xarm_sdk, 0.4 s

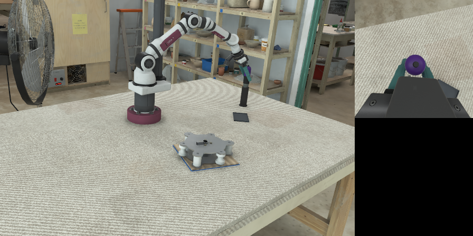R 137 603 925, 18 47 -86, 94 -34 0, 34. Camera 1332 -920 1419, -70 60 -37, 63 77 6
arm.set_servo_cartesian([137.3, 603.4, 925.4, 179.9, -30.4, 69.9])
arm.set_gripper_position(363)

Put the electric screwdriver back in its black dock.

arm.set_servo_cartesian([137.6, 604.3, 924.4, 179.9, -30.9, 69.9])
arm.set_gripper_position(618)
